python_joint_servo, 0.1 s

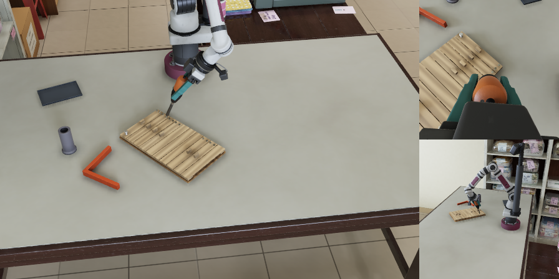R joints -14 31 111 -59 75 117, 328 -57 136, -16 -60 -78, -98 18 6, 37. Camera 1654 -99 1130, -73 8 -67, 12 99 -1
arm.servo_j([-0.238, 0.548, 1.941, -1.023, 1.307, 2.048])
arm.gripper.move(0.037)

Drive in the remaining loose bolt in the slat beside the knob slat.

arm.servo_j([-0.192, 0.486, 1.983, -0.984, 1.250, 2.012])
arm.gripper.move(0.027)
